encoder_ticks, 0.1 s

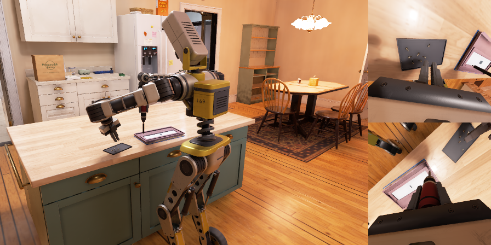R joints 85 17 -83 90 -94 93 -72, 444 -12 212, 0 5 -100, 57 82 4, 35. L joints 62 49 -80 88 -88 64 28, 466 190 69, 0 -39 -92, -8 -92 39, 7. Torso joints 427. Base. Camera -730 1027 620, 60 -74 -30, -77 -63 2
3011,2239,1101,3070,975,3103,1224,35,2756,2609,1136,3052,1047,2781,2372,7,427,0,0,2048

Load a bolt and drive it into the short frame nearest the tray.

3021,2231,1090,3067,977,3123,1174,0,2770,2603,1121,3060,1007,2802,2631,9,427,0,0,2048
